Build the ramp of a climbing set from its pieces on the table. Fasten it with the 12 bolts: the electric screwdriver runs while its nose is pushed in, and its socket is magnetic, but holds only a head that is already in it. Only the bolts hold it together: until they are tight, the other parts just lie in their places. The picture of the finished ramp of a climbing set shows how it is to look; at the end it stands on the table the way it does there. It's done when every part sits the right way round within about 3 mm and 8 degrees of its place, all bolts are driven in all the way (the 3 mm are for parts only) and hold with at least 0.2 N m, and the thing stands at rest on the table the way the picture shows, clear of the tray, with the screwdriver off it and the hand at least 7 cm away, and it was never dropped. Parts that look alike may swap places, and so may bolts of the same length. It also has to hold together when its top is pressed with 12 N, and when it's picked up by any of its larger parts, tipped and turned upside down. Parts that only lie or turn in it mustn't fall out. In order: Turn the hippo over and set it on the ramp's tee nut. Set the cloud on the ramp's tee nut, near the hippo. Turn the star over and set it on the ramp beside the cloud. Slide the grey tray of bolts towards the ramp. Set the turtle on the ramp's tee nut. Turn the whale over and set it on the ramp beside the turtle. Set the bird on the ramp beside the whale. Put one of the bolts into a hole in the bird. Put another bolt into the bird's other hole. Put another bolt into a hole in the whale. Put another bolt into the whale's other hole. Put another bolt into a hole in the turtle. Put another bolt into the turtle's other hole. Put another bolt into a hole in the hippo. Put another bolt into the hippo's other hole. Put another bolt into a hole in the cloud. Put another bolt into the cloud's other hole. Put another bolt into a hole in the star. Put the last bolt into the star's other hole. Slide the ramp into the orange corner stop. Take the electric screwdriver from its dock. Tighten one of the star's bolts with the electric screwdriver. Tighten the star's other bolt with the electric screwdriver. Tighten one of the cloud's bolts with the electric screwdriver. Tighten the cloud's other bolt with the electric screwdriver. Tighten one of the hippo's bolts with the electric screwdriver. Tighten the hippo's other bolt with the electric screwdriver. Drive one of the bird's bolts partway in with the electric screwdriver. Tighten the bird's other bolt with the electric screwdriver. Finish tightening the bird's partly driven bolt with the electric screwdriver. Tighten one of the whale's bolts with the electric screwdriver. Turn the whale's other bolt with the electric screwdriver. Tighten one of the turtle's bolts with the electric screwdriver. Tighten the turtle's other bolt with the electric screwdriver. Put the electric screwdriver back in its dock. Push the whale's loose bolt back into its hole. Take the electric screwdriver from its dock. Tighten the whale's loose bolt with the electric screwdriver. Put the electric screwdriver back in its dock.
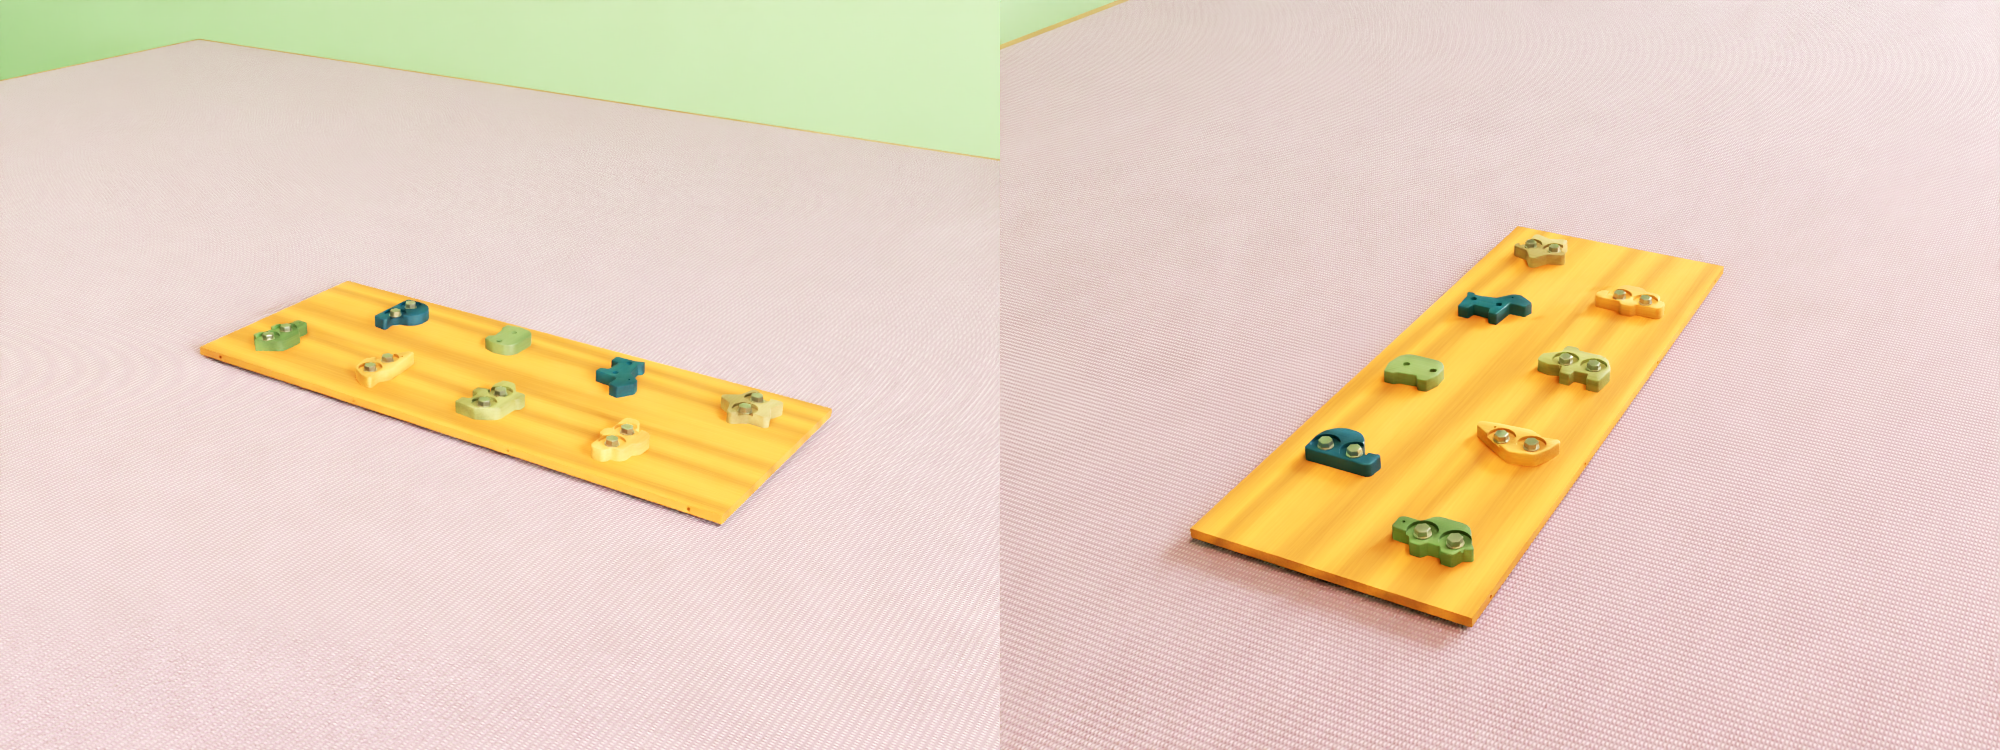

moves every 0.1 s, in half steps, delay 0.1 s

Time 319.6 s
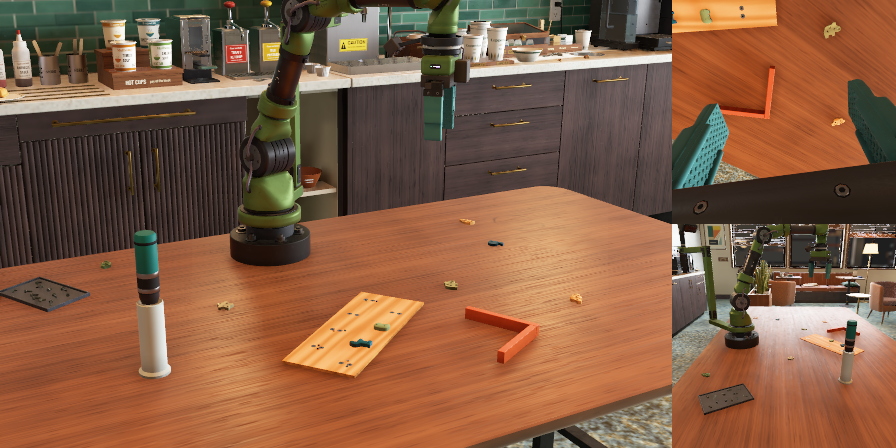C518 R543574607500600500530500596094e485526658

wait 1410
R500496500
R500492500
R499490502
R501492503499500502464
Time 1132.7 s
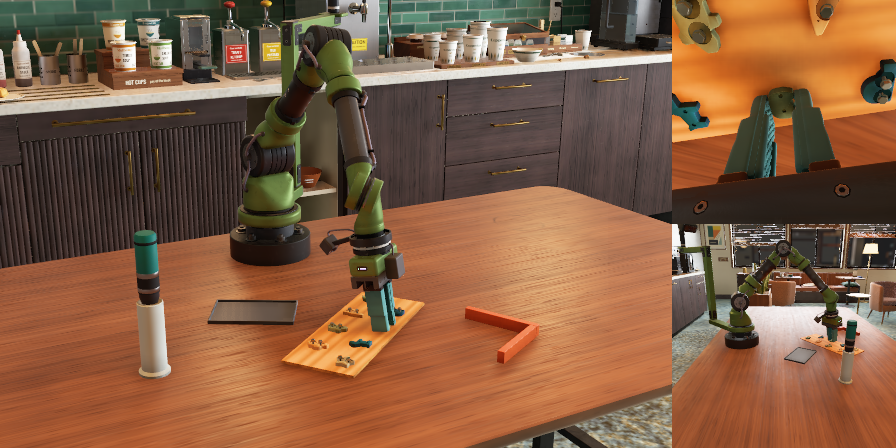C518 R520650576515599493541500591018e495541636

Re475496488
hold
R500500500501502498500
R501500498
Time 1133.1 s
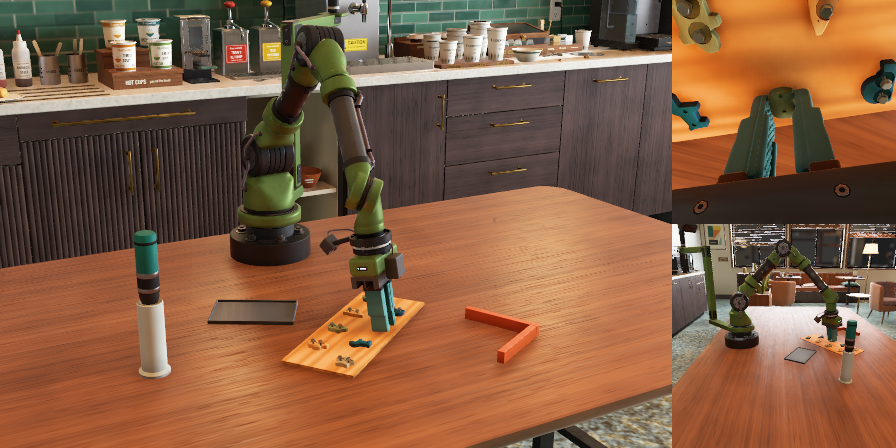C518 R520650576515599493542500591018e492540635

R504500496501502498500
R506500492501504498500
R510500489501504498500
R512500486500506500500
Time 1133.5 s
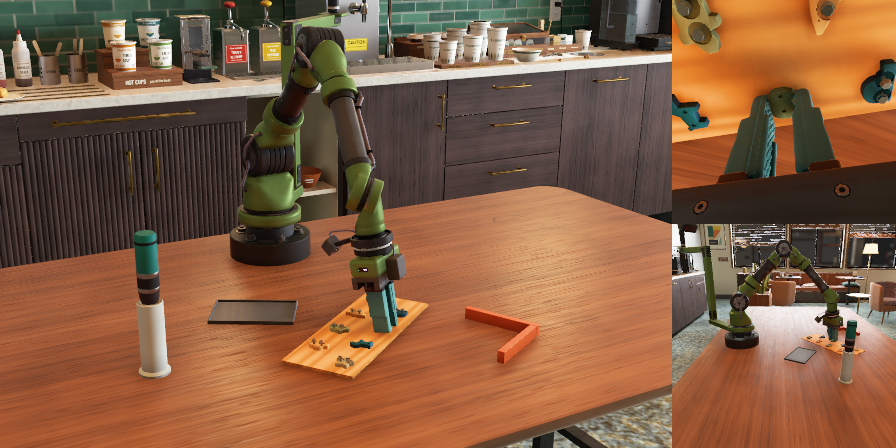C518 R521650575516598493544499590018e492541634

R513500482500506500500
R517500479500506500500
R519498476498508499500
R522498473498510499500
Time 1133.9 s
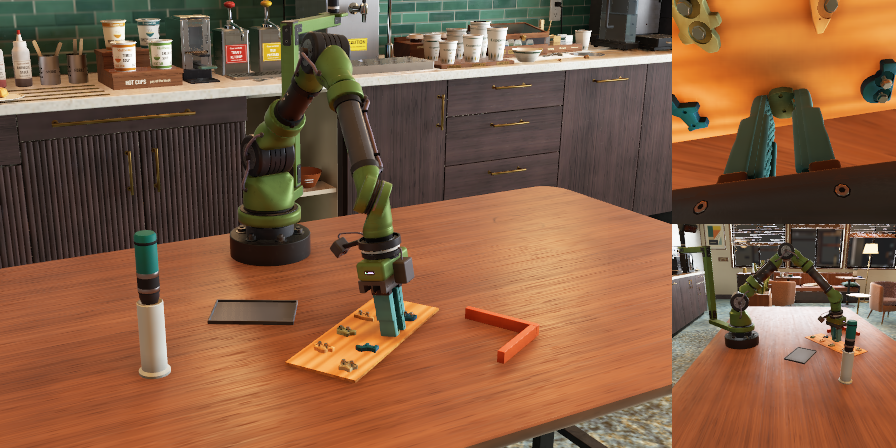C518 R524650570516598492549499587018e495544632

R525500472500508500500
R528500471500508500500
R529500472500508500500
R529500472498506499500
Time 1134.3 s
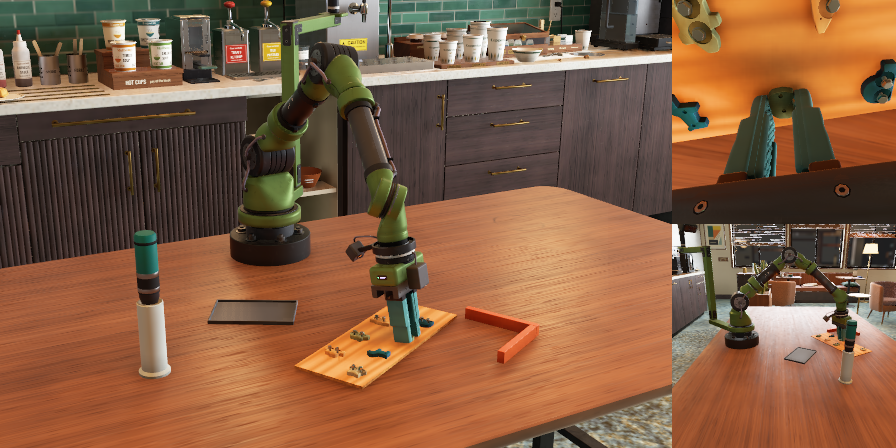C518 R530650564515599491555499583018e499549630

R531500473498504499500
R533500474
R535500475500502500500
R535500475
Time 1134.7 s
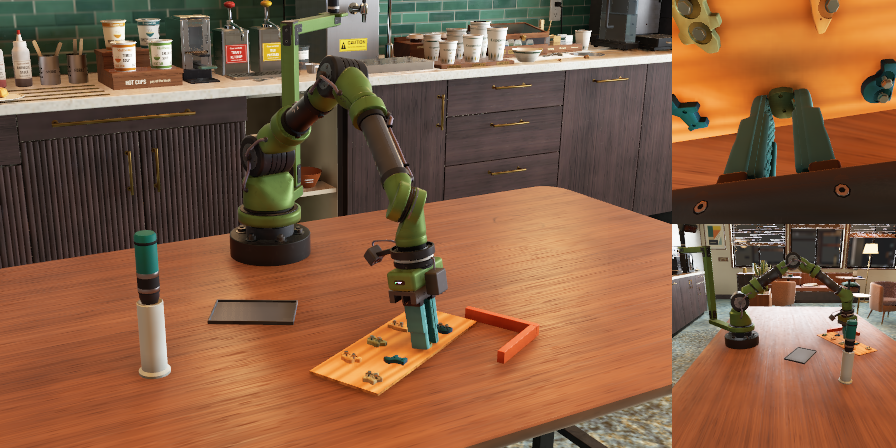C518 R537650558514599491557499582018e503555627

R535498475500502500500
R536498478
R535500479
R529500481
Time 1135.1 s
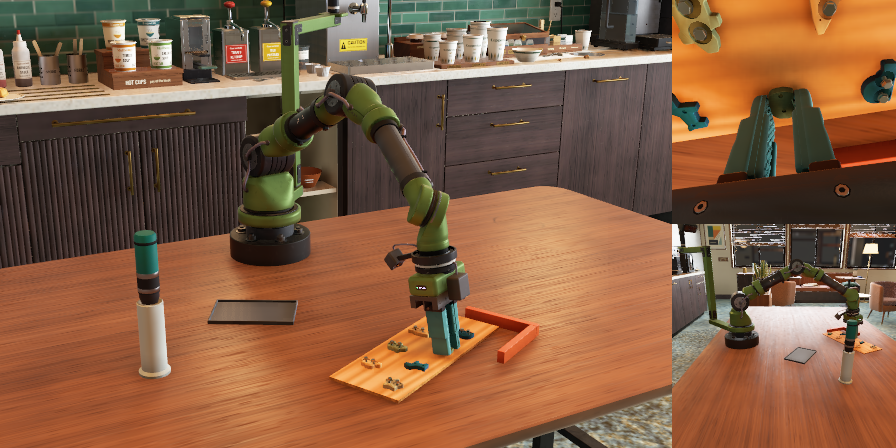C518 R545650553514599491558499581018e506563624

R528498485498500499500
R524500487
R521500488
R516500490
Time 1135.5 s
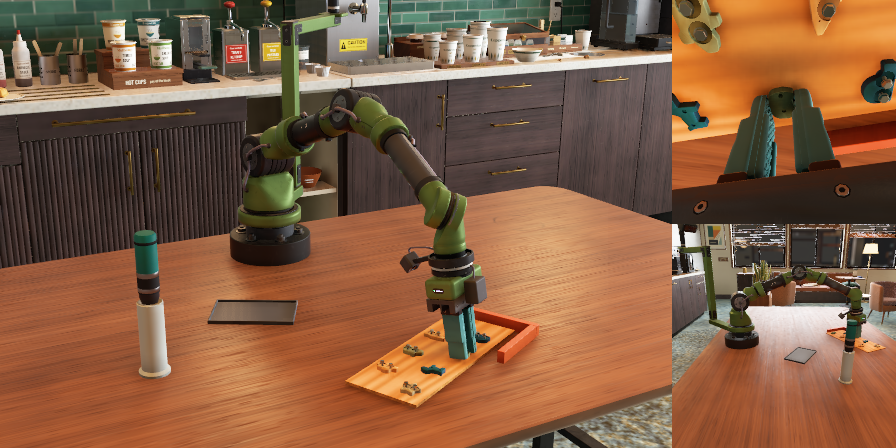C518 R550650550514599490558500581018e508569622

R514500494
R509500496
R506500496
hold
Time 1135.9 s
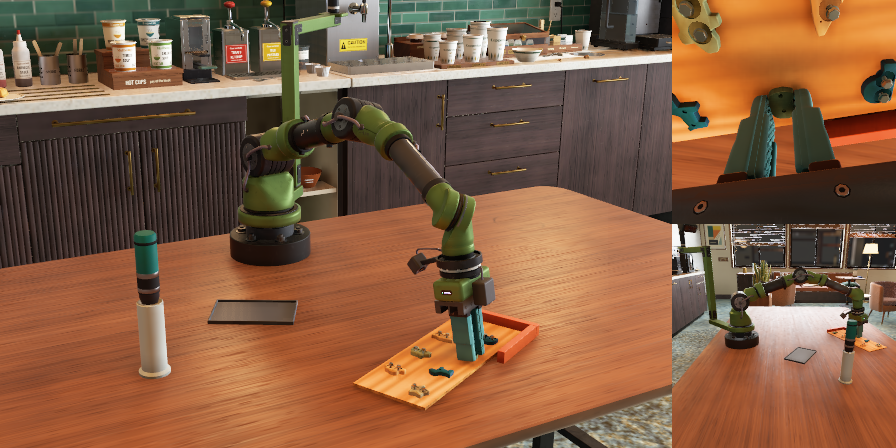C518 R552650549514598490558500581018e509571621

hold
hold
hold
Re485496490
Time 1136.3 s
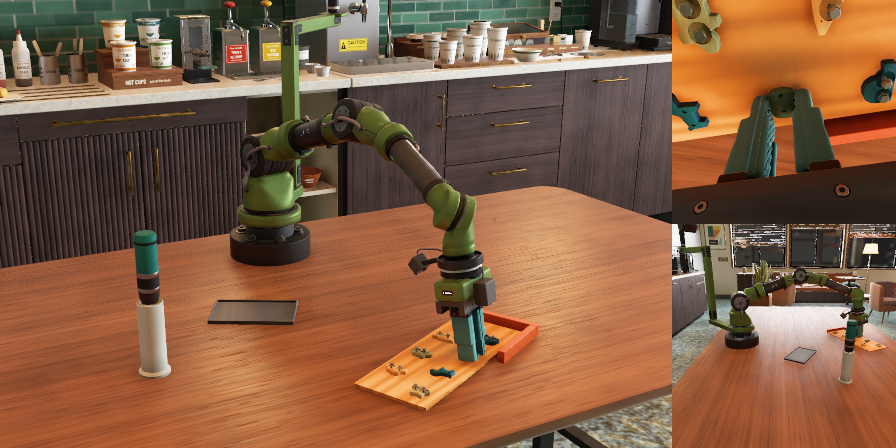C518 R552650549514598490558500581018e509571621

hold
hold
hold
hold
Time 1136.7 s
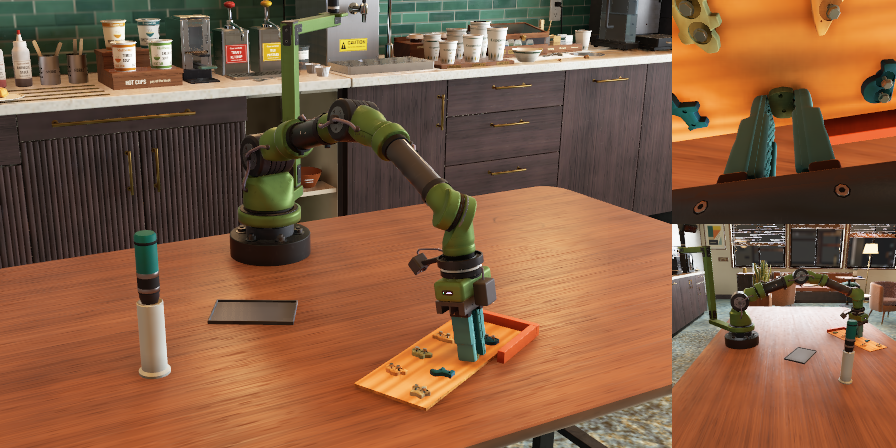C518 R552650549514598490558500581018e507571620

hold
hold
hold
hold
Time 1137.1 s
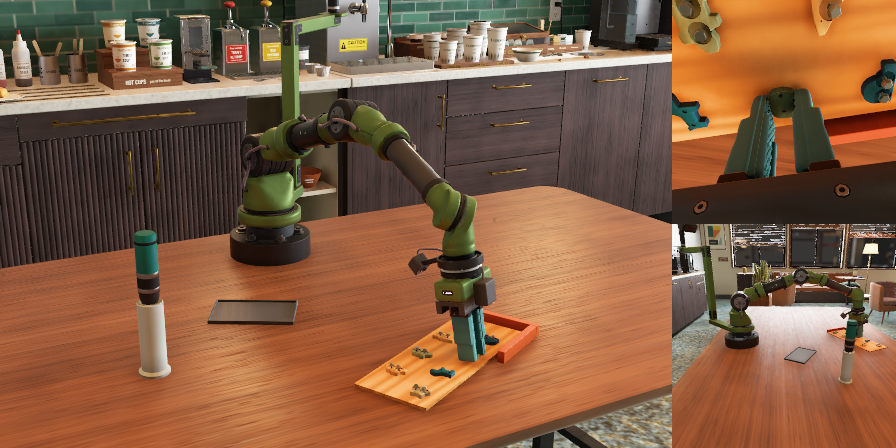C518 R552650549514598490558500581018e507571620

hold
hold
hold
hold
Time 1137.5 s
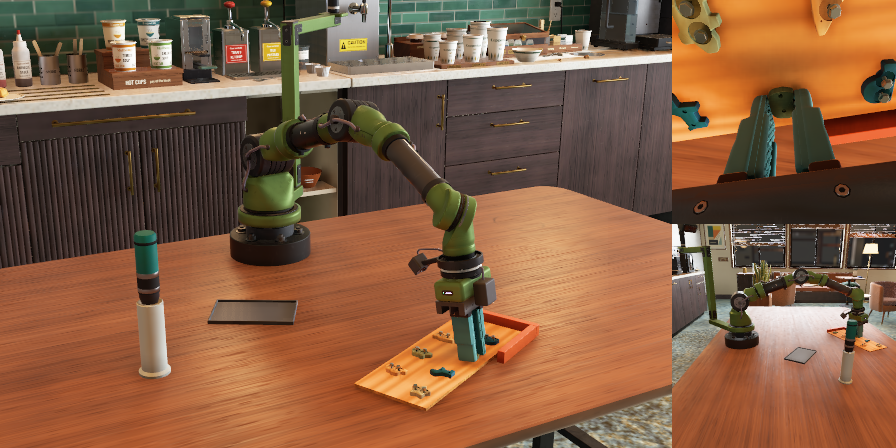C518 R552650549514598490558500581018e507571620

hold
hold
hold
hold
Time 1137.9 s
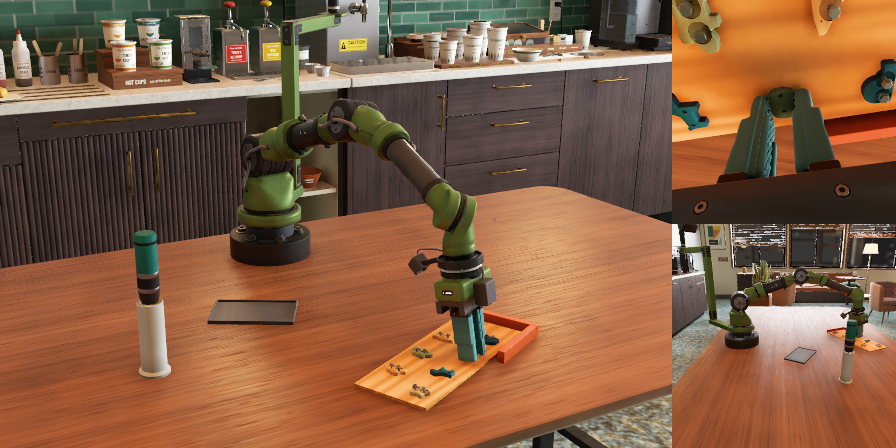C518 R552650549514598490558500581018e507571620

hold
hold
hold
hold
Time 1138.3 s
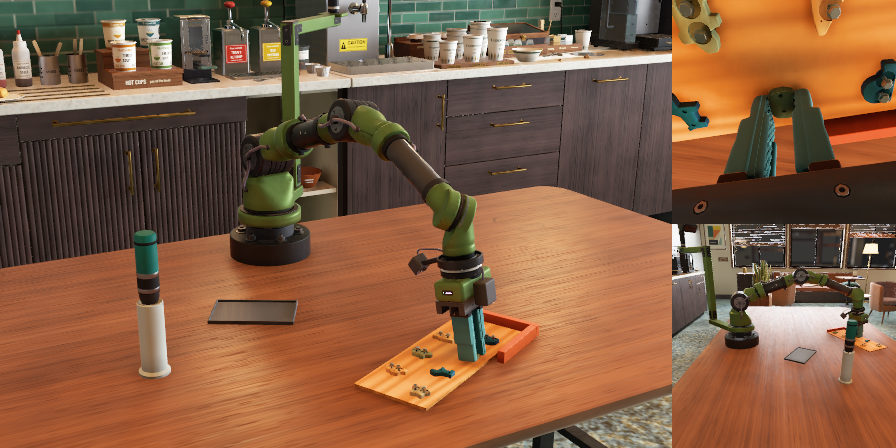C518 R552650549514598490558500581018e507571620

hold
hold
hold
hold
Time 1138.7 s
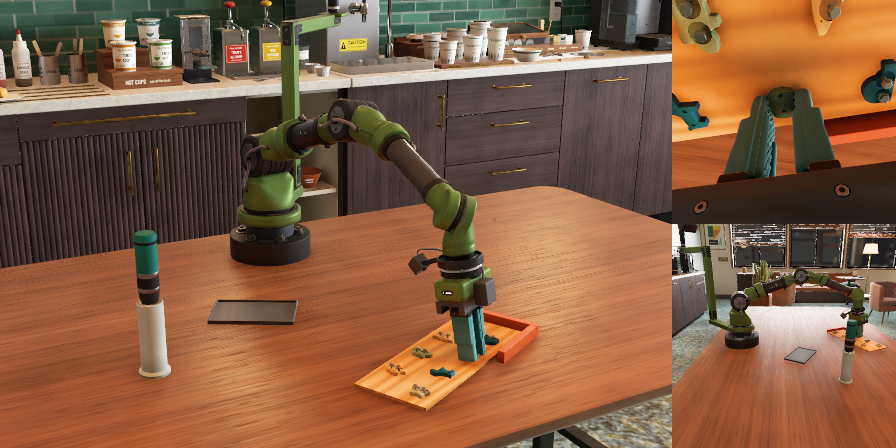C518 R552650549514598490558500581018e507571620

hold
R504500502
R508500502
R513500502
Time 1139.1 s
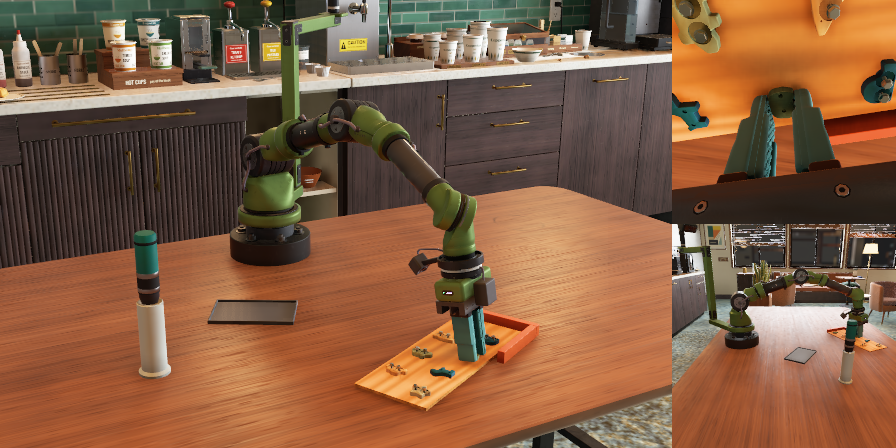C518 R553650549514598490558500581018e507571620

R512500504
R510500503501498498500
R508500502
hold
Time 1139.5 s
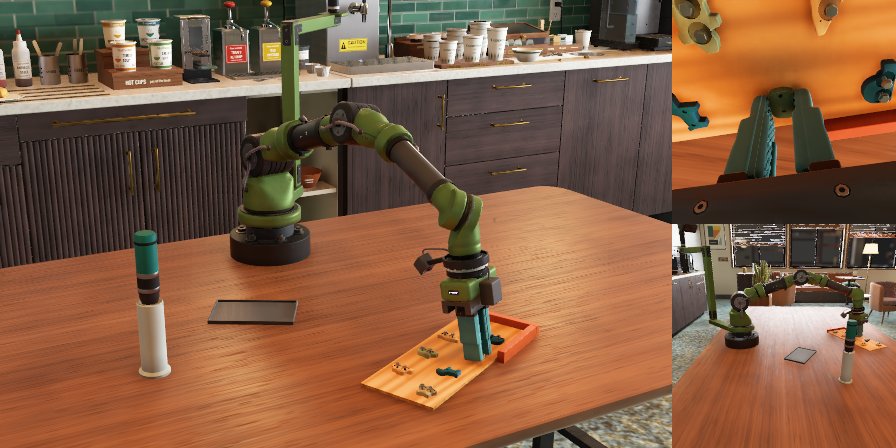C518 R555650549515598490558500582018e508572620

hold
hold
hold
hold
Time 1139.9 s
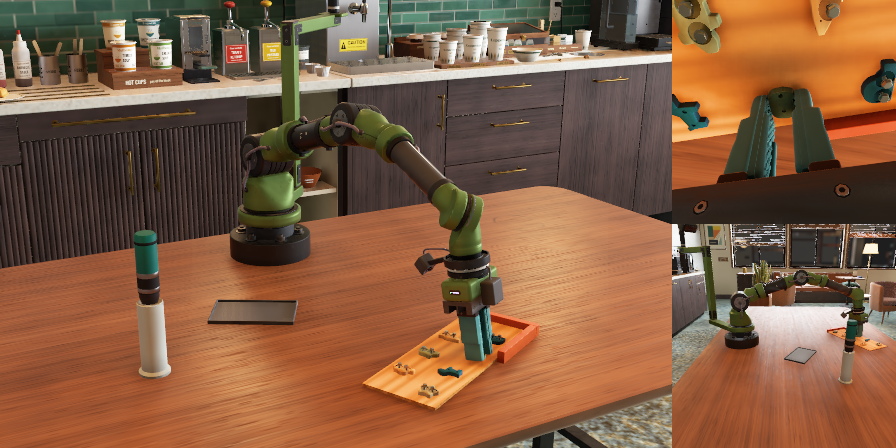C518 R555650549515598490558499582018e508572620

hold
hold
R500500500500500500516
hold
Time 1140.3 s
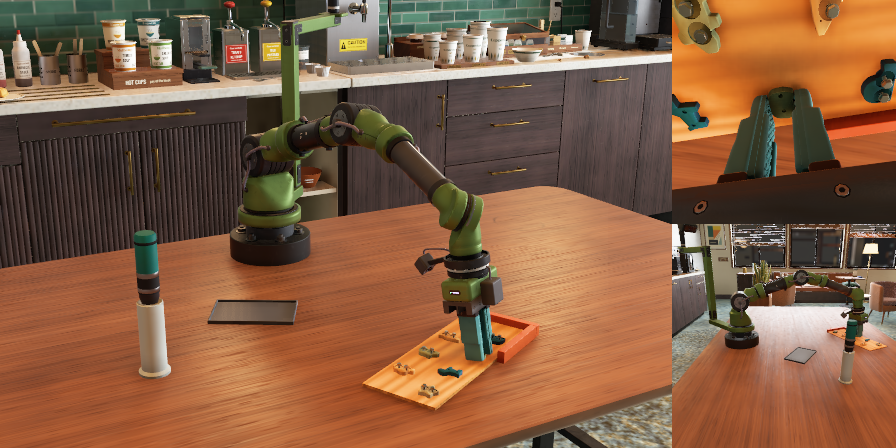C518 R555650549515598490558499582018e508572620

hold
hold
hold
hold
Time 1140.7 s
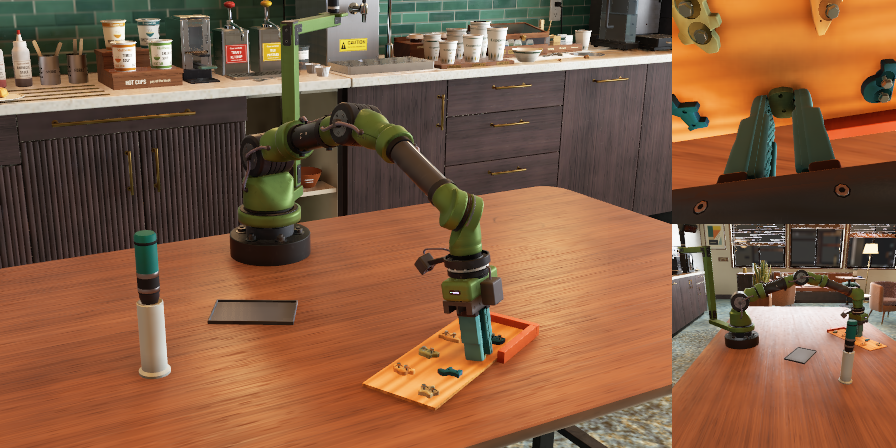C518 R555650549515598490558500582018e508572620

hold
hold
hold
hold
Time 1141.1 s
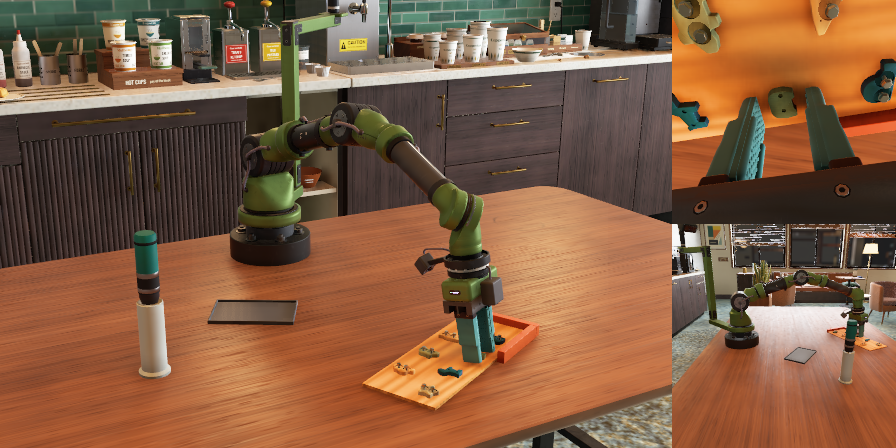C518 R555650549515598490558499582034e508572620

hold
hold
hold
hold
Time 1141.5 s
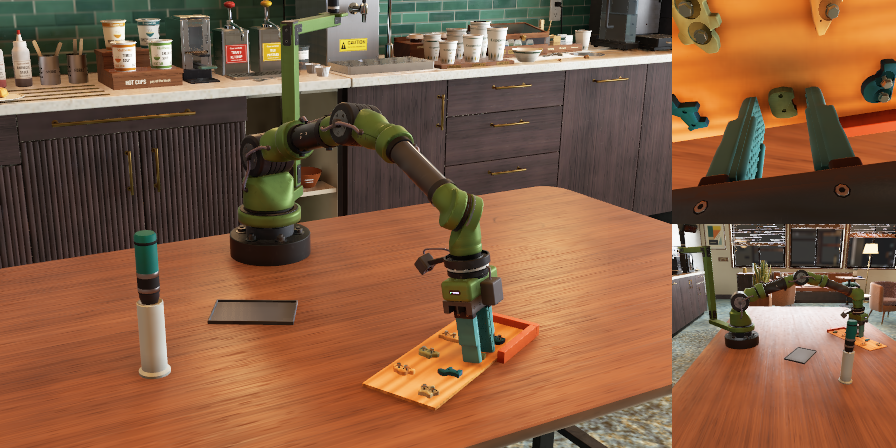C518 R555650549515598490558499582034e508572620

hold
hold
hold
hold
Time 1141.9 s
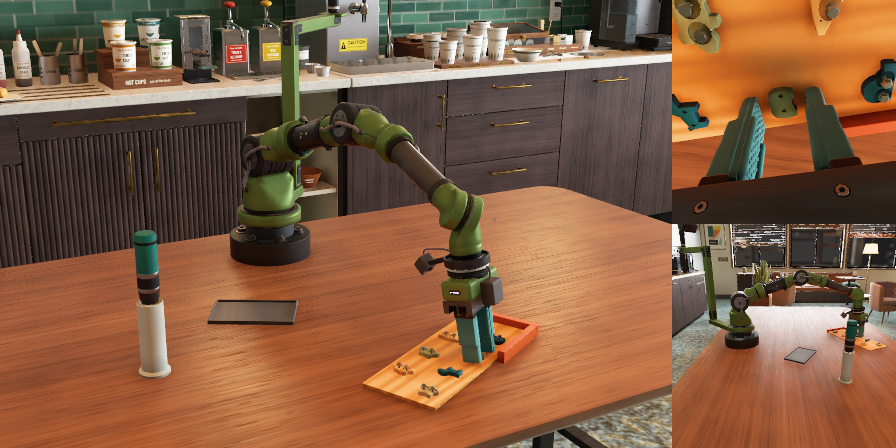C518 R555650549515598490558499582034e508572620

hold
hold
hold
hold
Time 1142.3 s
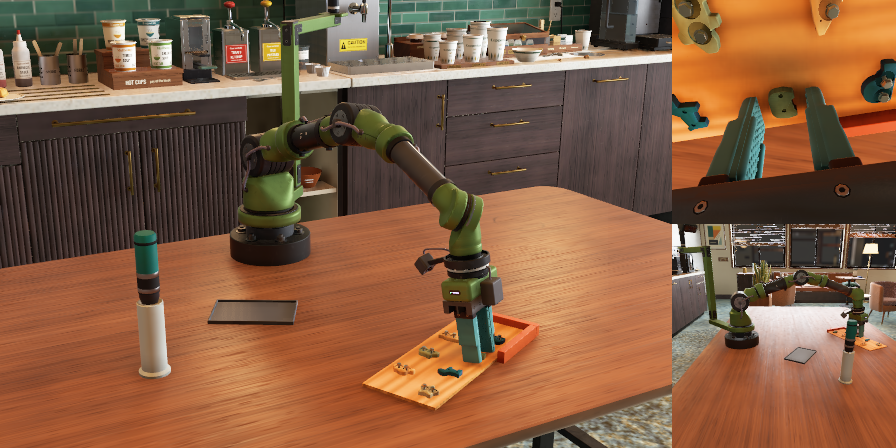C518 R555650549515598490558499582034e508572620

hold
hold
hold
hold
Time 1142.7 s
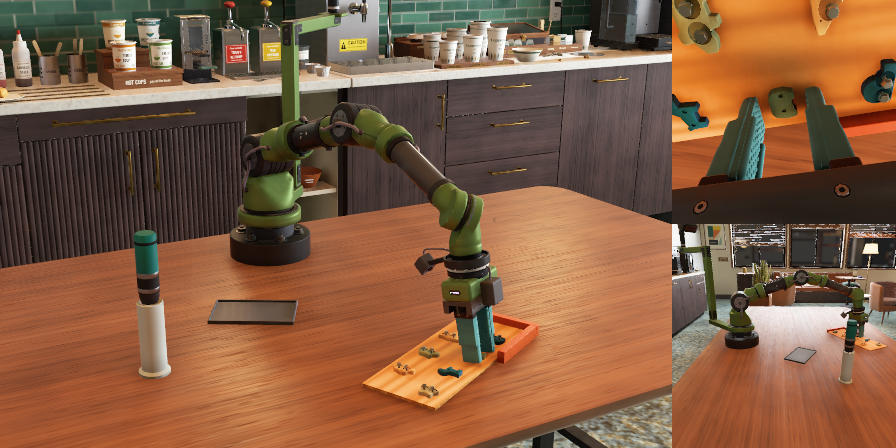C518 R555650549515598490558499582034e508572620

hold
hold
hold
hold
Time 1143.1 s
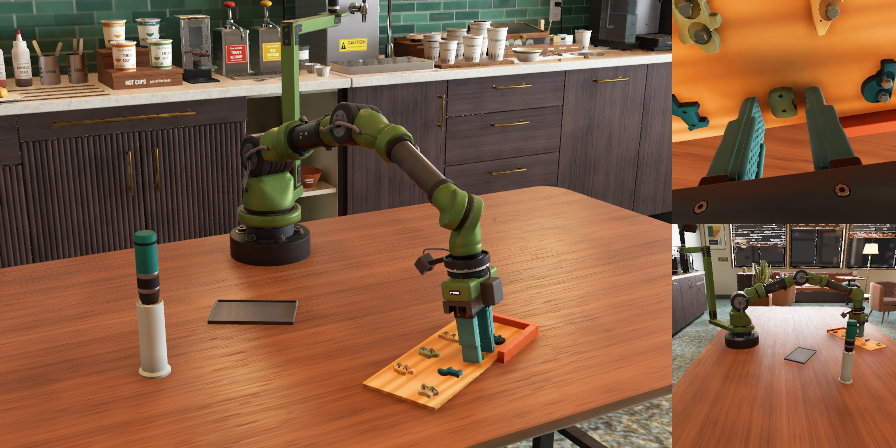C518 R555650549515598490558499582034e508572620

hold
hold
hold
hold
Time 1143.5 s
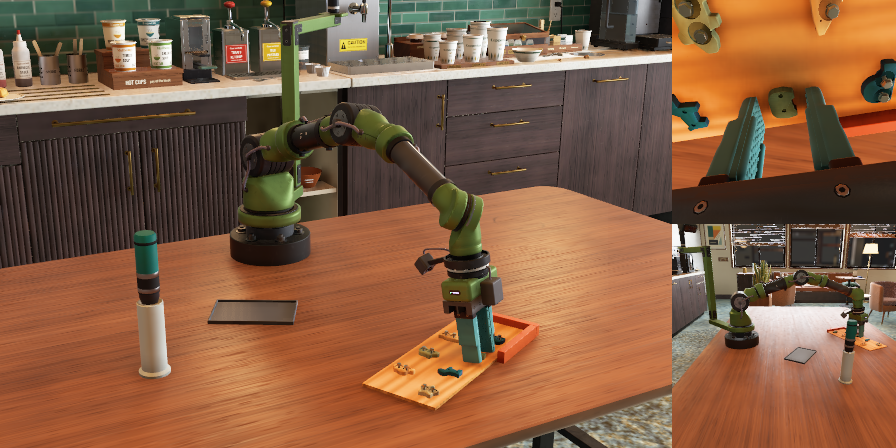C518 R555650549515598490558499582034e508572620

hold
hold
hold
hold
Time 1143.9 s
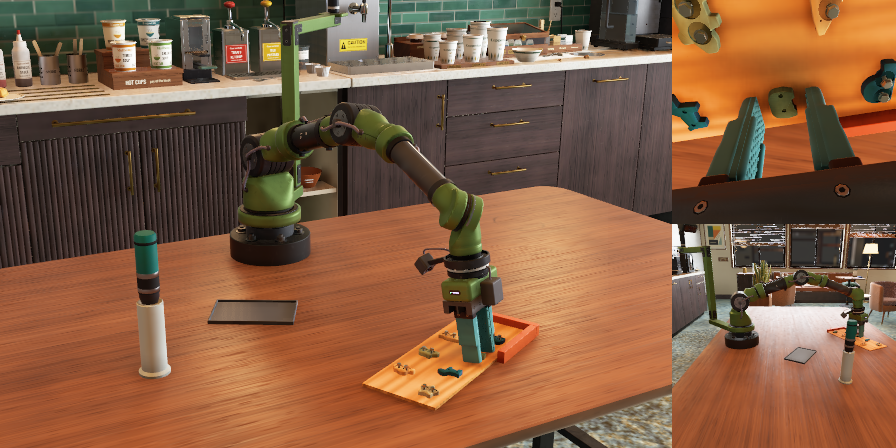C518 R555650549515598490558499582034e508572620

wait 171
R500498500
R500494500
R498488499
R497480501
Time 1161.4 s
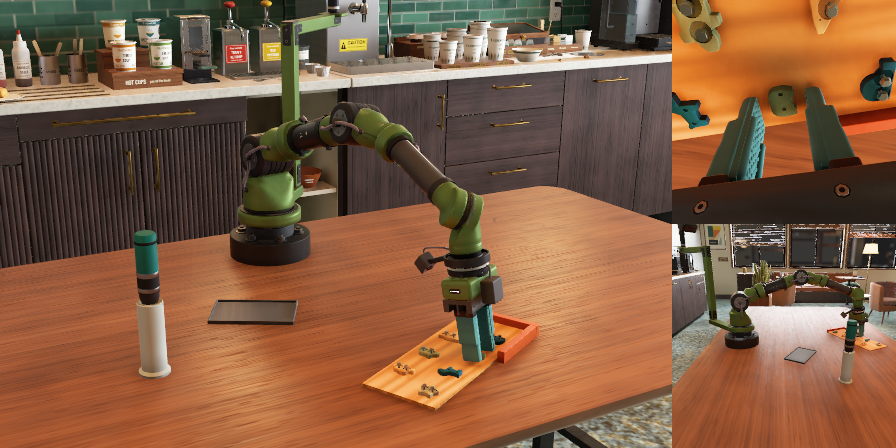C518 R555649549515598490557499582034e508572620

R490472502498498504532
R478464500496494509500
R458460499495490515500
R437458496492488521500
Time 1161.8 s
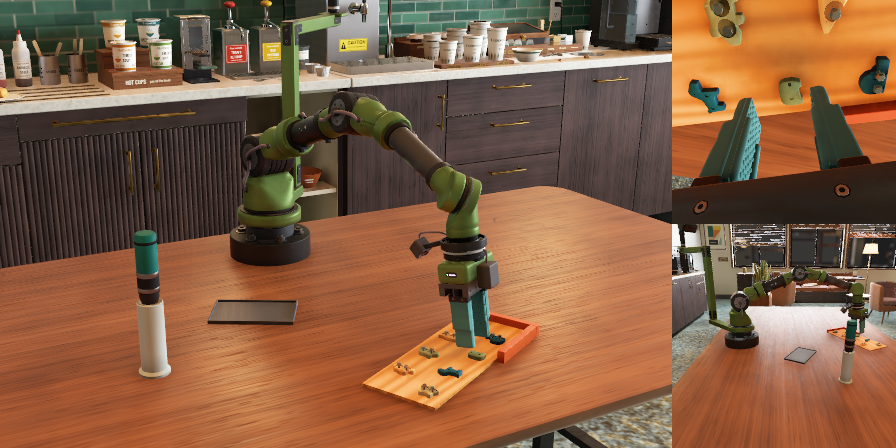C518 R550641550509599488554505584055e507566622

R418458495489484526500
R406458496488480532500
R402458496490478538500
R401460497492478538500
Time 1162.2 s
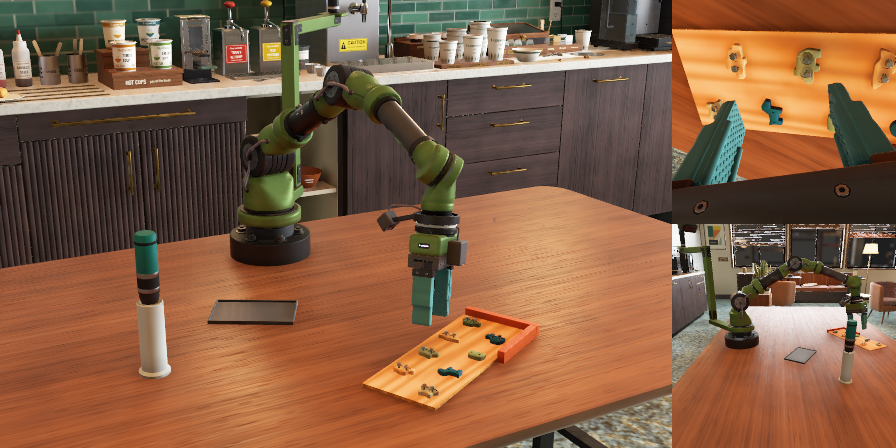C518 R533633549492598481541521589066e505557627

R399464497493480537500
R399464497495480538500
R397466496499480538500
R397468491501482538500
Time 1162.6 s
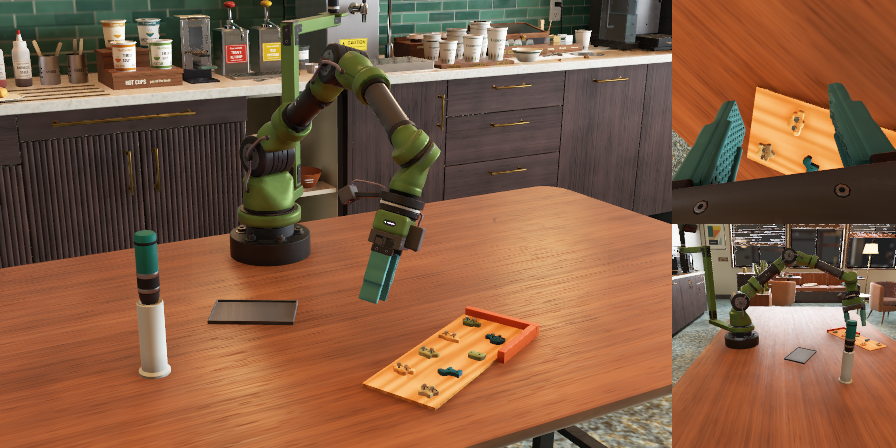C518 R511625548469591473518533592066e503549633

R398468489502482537500
R399468492504482538500
R398468494506484537500
R397470496509486536500
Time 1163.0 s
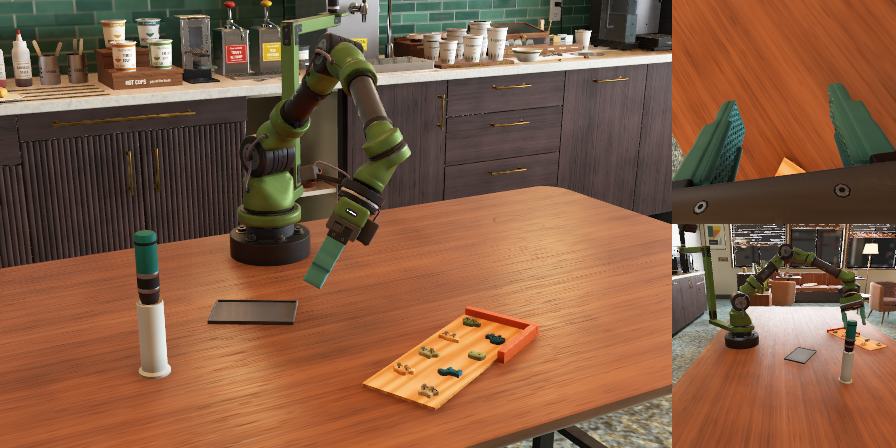C518 R485617546446579470493532595066e500544635

R394470494511486537500
R394472492512486535500
R398474494514488534500
R399474497515490532500
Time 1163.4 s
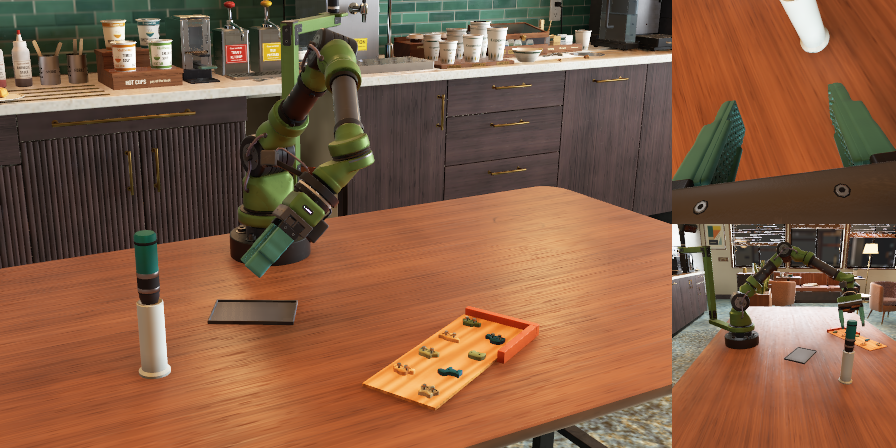C518 R462611545431565470476519595066e497543635

R408474497515490528500
R423478497514492525500
R443482498511494519500
R462490501507498513500
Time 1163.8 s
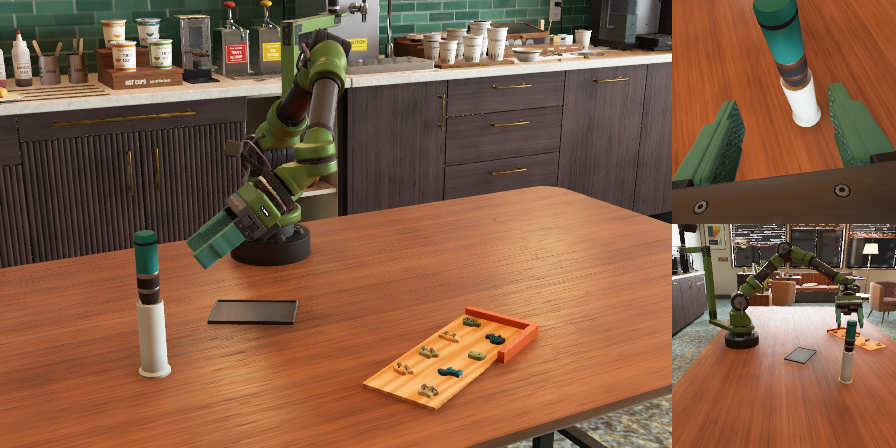C518 R446607545422556472469504595066e495543633

R477496502505500507500
hold
R498498499
hold
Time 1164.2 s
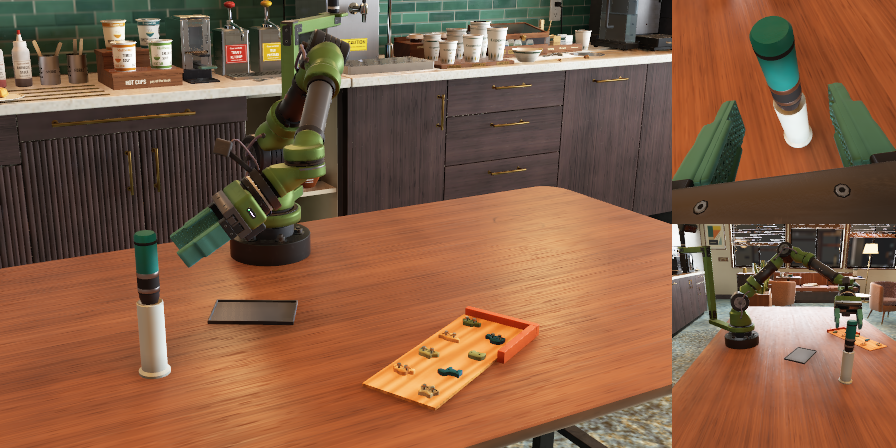C518 R442606545420553473468500595066e494544632

hold
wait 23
R500500500500498500494
R490506497
R479514494
